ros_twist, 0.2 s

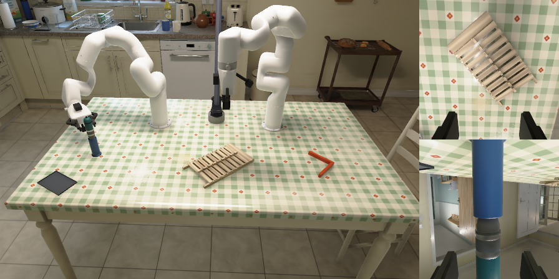R 319 -641 143, 77 62 -18, -63 78 0, 62. L 410 42 336, 0 0 -100, 100 4 0, 60. Camera 1507 12 891, -82 -3 -57, -4 100 1

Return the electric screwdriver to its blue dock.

right_twist: {linear: {x: -0.006, y: -0.002, z: 0.000}, angular: {x: 0.00, y: 0.00, z: 0.00}}
right_gripper: {position: 0.062}
left_twist: {linear: {x: 0.000, y: 0.000, z: 0.000}, angular: {x: 0.00, y: 0.00, z: 0.00}}
left_gripper: {position: 0.060}
